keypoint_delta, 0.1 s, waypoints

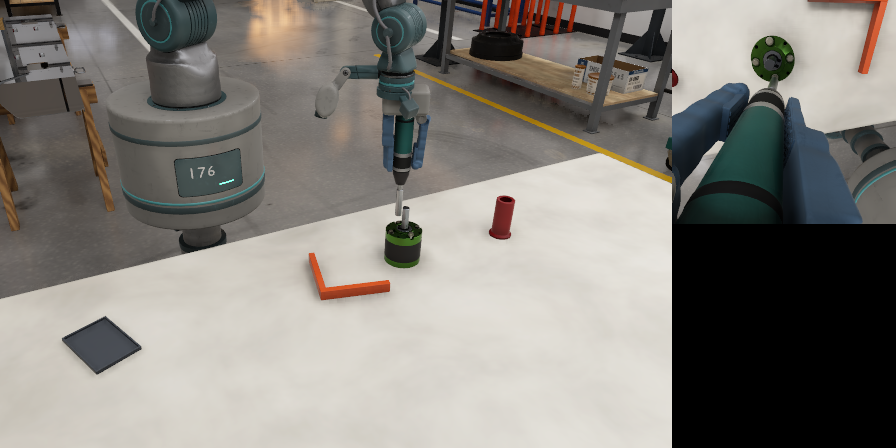R 112 435 986, 1 100 1, -100 1 6, 35. Base. Camera 635, 0 50 87, 100 -1 0

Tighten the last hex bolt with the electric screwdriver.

R500490499492501501511501501 B500499500
